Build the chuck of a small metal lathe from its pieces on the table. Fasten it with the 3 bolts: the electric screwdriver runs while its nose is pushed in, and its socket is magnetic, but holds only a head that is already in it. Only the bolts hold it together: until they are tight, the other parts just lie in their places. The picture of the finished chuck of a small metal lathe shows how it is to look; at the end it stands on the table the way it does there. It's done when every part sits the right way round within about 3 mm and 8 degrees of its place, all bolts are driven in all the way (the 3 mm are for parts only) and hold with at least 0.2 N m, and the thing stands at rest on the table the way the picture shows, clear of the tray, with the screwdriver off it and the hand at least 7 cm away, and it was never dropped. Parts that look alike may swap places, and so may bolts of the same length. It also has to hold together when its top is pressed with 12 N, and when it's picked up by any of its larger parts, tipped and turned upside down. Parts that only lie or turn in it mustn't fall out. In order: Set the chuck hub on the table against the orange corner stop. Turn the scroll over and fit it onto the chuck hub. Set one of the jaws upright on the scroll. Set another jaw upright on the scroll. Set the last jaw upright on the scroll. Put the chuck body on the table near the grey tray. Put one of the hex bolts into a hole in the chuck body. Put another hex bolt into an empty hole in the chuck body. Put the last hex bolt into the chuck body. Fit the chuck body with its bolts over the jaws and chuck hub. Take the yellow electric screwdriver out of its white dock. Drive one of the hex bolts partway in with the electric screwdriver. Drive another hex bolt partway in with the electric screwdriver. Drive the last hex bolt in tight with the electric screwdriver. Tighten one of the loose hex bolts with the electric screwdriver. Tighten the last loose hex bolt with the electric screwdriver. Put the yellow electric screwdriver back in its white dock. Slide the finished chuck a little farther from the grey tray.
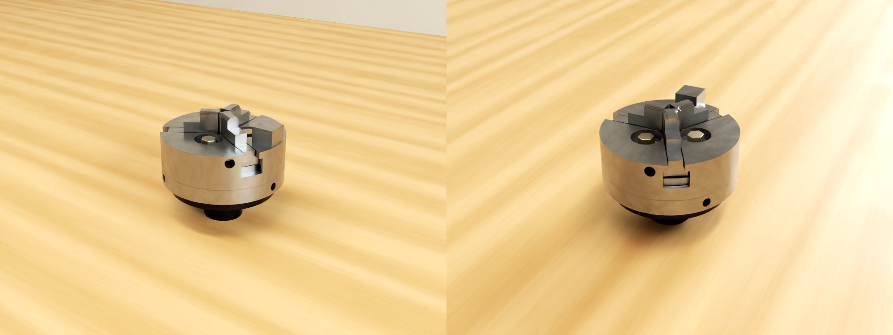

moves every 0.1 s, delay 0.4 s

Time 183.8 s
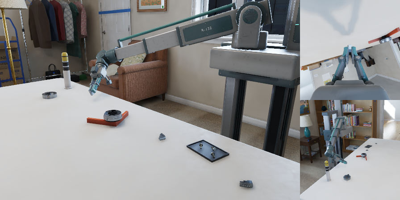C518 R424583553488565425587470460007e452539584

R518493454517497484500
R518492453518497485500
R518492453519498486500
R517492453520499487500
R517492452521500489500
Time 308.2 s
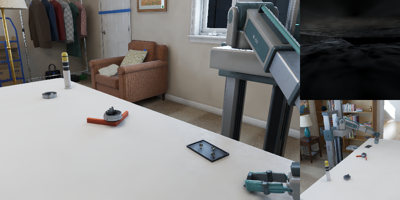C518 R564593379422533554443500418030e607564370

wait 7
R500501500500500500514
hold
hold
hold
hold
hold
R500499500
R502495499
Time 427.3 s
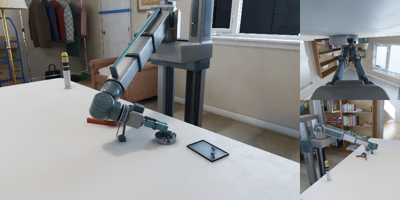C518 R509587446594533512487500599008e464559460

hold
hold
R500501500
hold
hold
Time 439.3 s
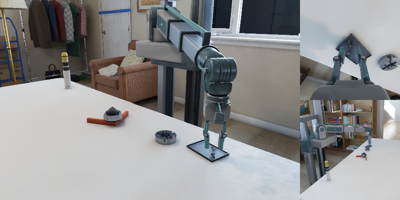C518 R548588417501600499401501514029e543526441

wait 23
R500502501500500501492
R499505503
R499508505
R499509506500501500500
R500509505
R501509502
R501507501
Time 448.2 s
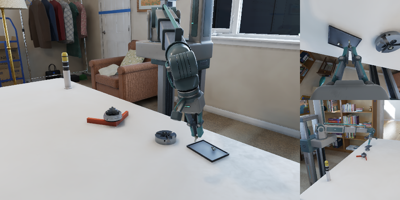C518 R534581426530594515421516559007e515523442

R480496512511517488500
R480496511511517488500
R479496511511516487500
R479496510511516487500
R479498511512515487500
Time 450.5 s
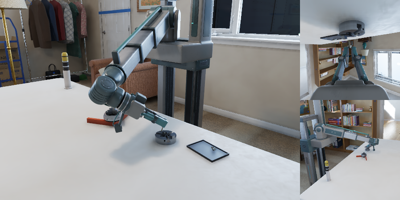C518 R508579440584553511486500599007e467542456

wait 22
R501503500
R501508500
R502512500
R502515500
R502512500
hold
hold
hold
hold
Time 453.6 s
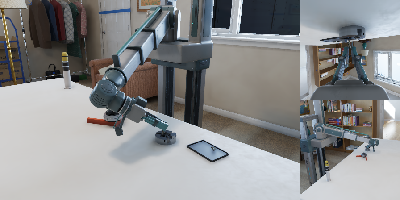C518 R509584440584553511486500599007e468546456

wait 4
R500502500
R499503500
R499504500
hold
R500502501
R500502501
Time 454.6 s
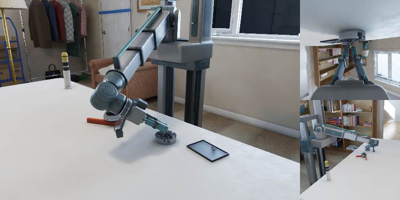C518 R509585440584553511486500599007e468547456

R501502500
hold
R501502498
hold
hold
R500500500
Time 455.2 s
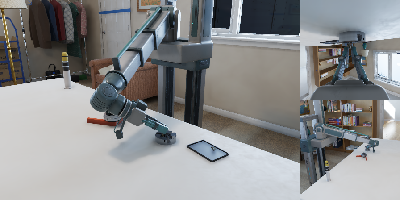C518 R509585440584553511486501599007e468548456

R501501501
hold
R501501501500500499500
R501501501501500497500
R501501500501500495500
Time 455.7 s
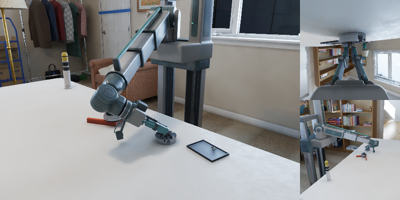C518 R509586440584553511486500599007e468548456

R500502500501500492500
R498501500502500487500
R496501500503500483500
R495501499503500480500
R495501499503500481500
R496501500502500486500
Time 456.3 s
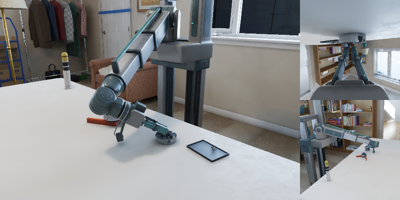C518 R508586440589543512486500599007e466552455

R497501500
R498501500
R499502500
hold
hold
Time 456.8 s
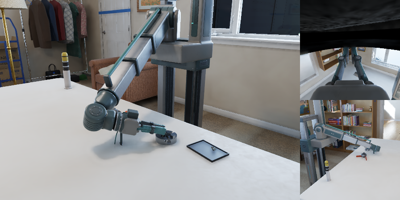C518 R507587440596524513487500599007e460563454

hold
hold
hold
R500501500
hold
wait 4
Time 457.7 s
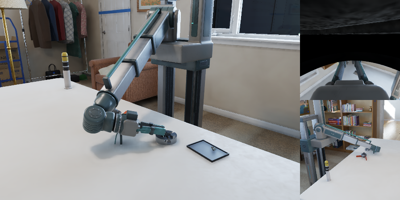C518 R507587440596524513487500599007e460564454

hold
hold
hold
R500500500500500500510
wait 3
R499499500
R499495500
R499491500500500500540
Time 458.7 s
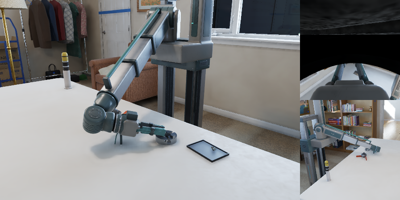C518 R507587440596524513487500599018e460564454

R500486501500500500540
R500483501500500500540
R500483501500500500540
R499486501500500500540
R500492500500500500534
R500496500
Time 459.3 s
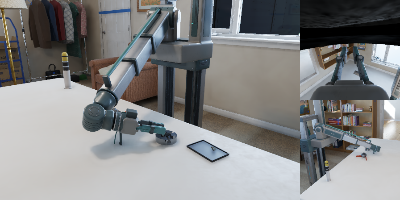C518 R506584440596524513487500599025e460561454

R500499500
hold
hold
hold
hold
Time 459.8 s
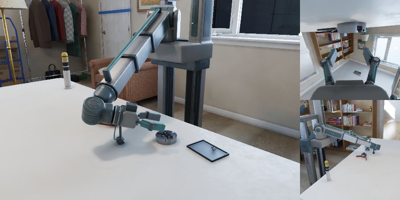C518 R506580440596524513487500599081e460557454

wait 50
R500500500500500500460
R502500499501500501460
R504500499503500503460
R507500498507500506460
R509499497510500510473
R512498495513500513500
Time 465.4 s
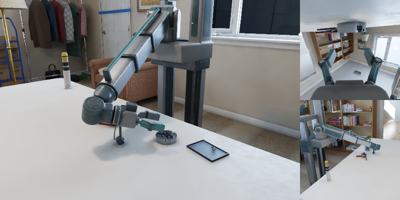C518 R506580440596524513487500599071e460558454

R515497494515500515500
R516497494516501516500
R516498494516502517500
R516498494515503517500
R516499494514504518500
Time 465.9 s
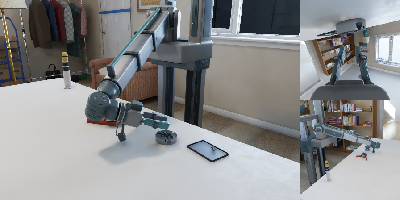C518 R511579438591537518488481597029e465552451

R516499493513505518500
R516499493513505518500
R516500493512506518500
R516501492512507519500
R516500492510508520500
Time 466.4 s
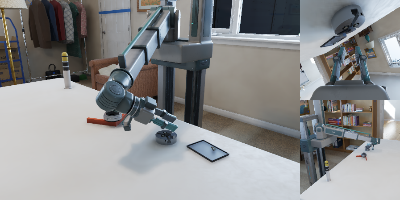C518 R517579436582552523499461592029e476542446

R516500493510508520500
R516500493509508520500
R517501493508509519500
R517502492506510519500
R517503493505511520500
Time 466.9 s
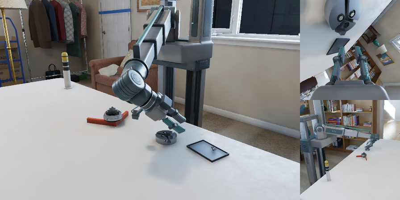C518 R524579433567569526520449583029e489534442

R518504492504511520500
R518503492503512520500
R518503492502512519500
R518503492501513519500
R518503492500513519500
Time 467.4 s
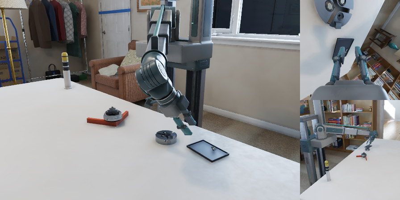C518 R531580429547585525549451572029e504528440

R519504492498513519500
R519504492496514518500
R520505492495514517500
R520505492494515517500
R520506491493514516500
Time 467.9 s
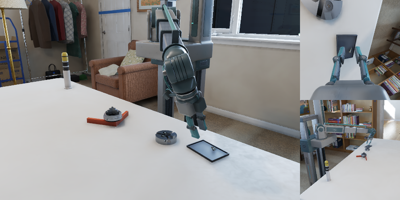C518 R538581426528594520571466562029e521523440

R519506492492514515500
R517507493492512512500
R513509495493509509500
R508511497495505506500
R504509499
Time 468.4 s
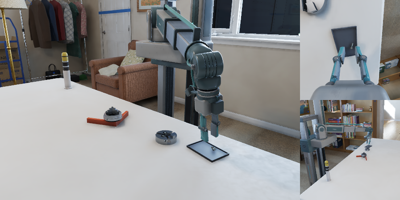C518 R546584423508599508588490547029e539523443

R501506500499501501500
hold
hold
R500500500
hold
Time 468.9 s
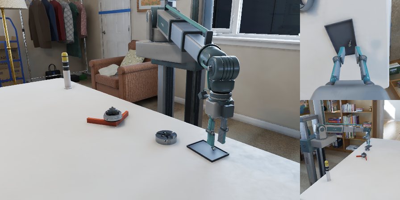C518 R549587422499600501592501540029e546525446

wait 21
R500502499500500500492
R501505496
R501508494500499500500
R502511494
R501511495
R501510497
R501508498
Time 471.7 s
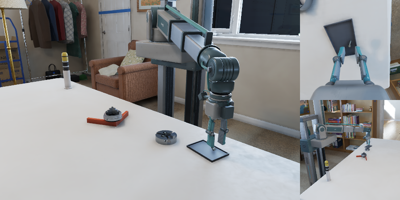C518 R550588421499600501592500539021e546527445

hold
hold
hold
R500500500500500500485
hold
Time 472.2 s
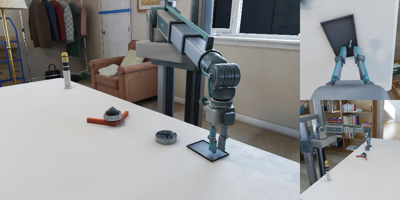C518 R550592419499600501592500540021e547530443

hold
hold
hold
hold
R500501500500500500497
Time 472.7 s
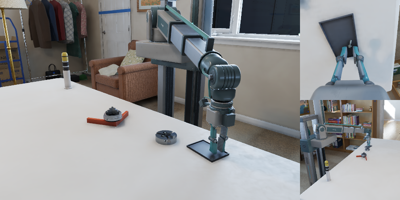C518 R550592419499600501592500540008e547530443

hold
hold
hold
hold
hold
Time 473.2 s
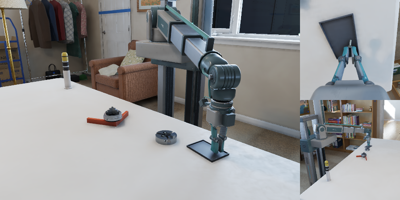C518 R550592419499600501592500540007e547530443

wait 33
R500499500
R500493500
R499488501500499498500
R495484504499498494500
R490485507499496489500
R485488509498494484500
R483492511497493481500
R482495512495494479500
R482496513493495479500
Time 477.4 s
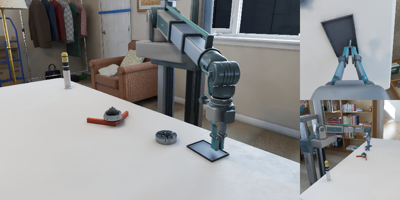C518 R549588420505600500591496542007e543526445

R481495514491496479500
R480494514490496480500
R479494513488498481500
R478494513487499482500
R478494513486501482500
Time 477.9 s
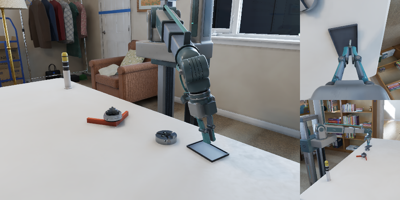C518 R542586425533594494582474551007e522527453

R479494513485502483500
R479495513484504484500
R479495512483505486500
R479494512482507487500
R478494511482508489500
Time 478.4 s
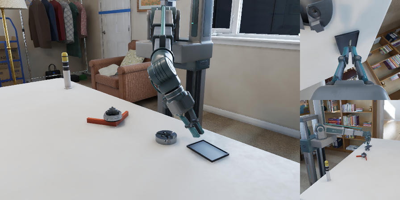C518 R533583431557579478573463558007e503531468

R477494511482510490500
R476494512482511492500
R476494512483513493500
R478494512484514494500
R480495512486514496500
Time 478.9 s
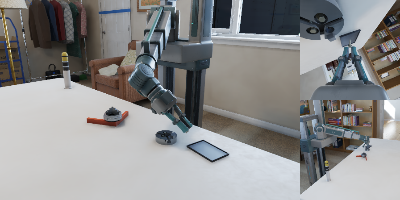C518 R524581436566559454572465560007e491539485

R483498511488513498500
R487503508492510499500
R493507504
R497507501
R499504500499501500500
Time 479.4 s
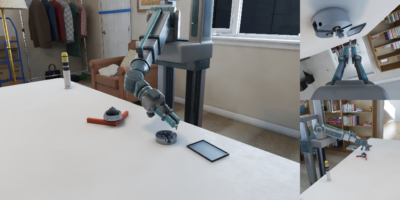C518 R516578440561542433579471553007e488545502

hold
hold
hold
hold
hold
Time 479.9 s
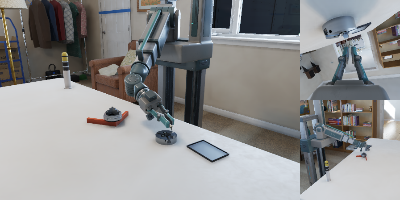C518 R513580442556538426583474549007e488548505

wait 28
R500502500
R500504499
R500506499
R500507499
R500507499
R500507499
R500508499
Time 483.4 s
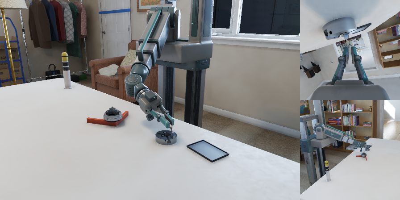C518 R513581442556538426583474549007e488549505

R500507500
R500505500
hold
hold
hold
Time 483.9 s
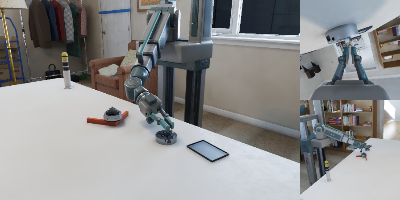C518 R513584441556538426583474549007e488551505

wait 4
R500501500
R500502500
hold
R500502500
R500502500
R501502500
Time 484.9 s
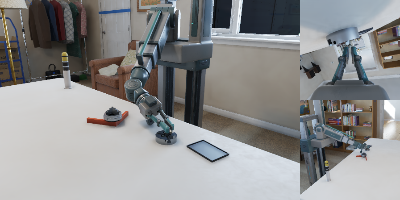C518 R513585441556538426583474549007e488552505

R500502500
R499502500
hold
R498501500
hold
hold
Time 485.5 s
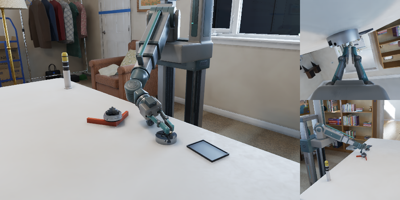C518 R513586441556537426583474549007e488553505

R500501499
R500501498
hold
R500501498499500501500
R500502499496500502500
R500501500494500503500
R501501502490500505500
R502501503486500507500
R503502505483500509500
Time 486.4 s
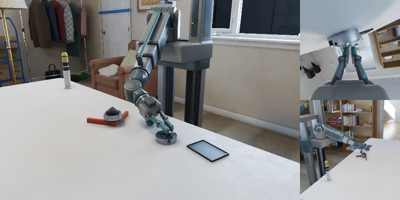C518 R513586441556537426583475550007e487553505

R503502505482500510500
R502501504487500508500
R501502502493500505500
hold
hold
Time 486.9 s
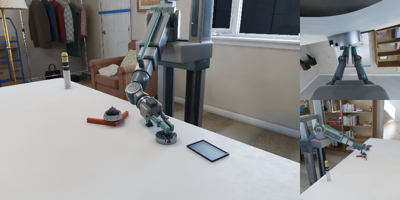C518 R513585443553528420584490553007e490558509

hold
hold
hold
R500501500
hold
hold
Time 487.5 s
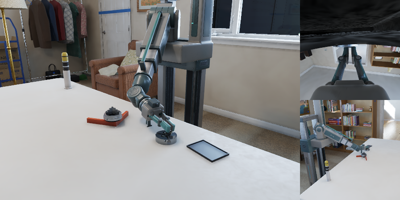C518 R514585443552523418585500553007e490559510

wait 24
R499502500
hold
hold
hold
R500503500
hold
R500502499
hold
R498503498
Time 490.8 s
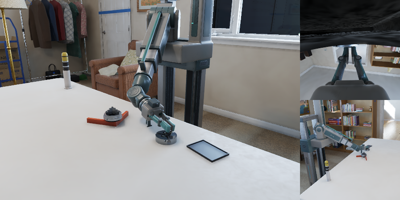C518 R514585443552523418585500553007e490559510

hold
R498502499
R499502500
R499502501
R500503501
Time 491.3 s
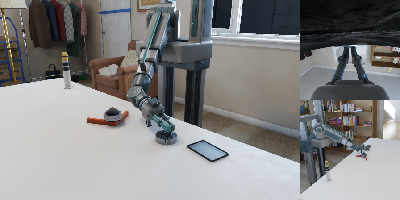C518 R514586443552523418585500553007e490559510

R501503501
hold
R501502500
R501502499
R501502498
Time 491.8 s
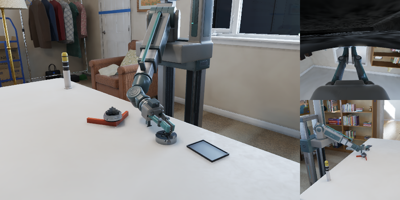C518 R514586444552523418585500553007e490559511

R501503497
R501503496
R500502496
R498502497
R498503497
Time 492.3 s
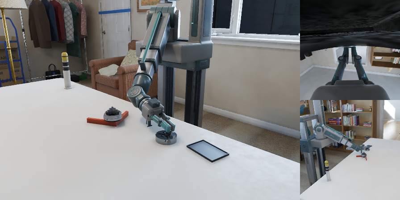C518 R514586444552523418585500553007e491559511

R497503498
R497503499
R496502500
hold
R496503501500501501500
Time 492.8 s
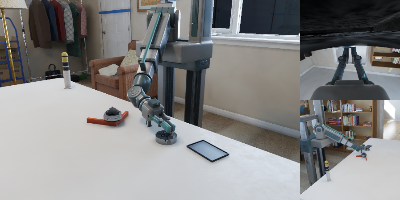C518 R514586443552523418585500553007e490559510

R497503502
R498502503
R499502503
R500502501
R500501499
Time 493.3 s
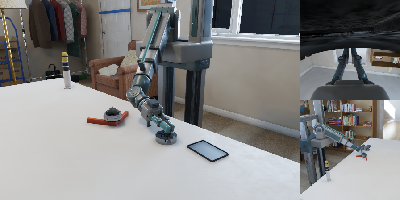C518 R513586443552523417585500553007e490560510

R499501499
R499502499
R499503499
R500504499501500500500
R500504499
R500503500501499500500
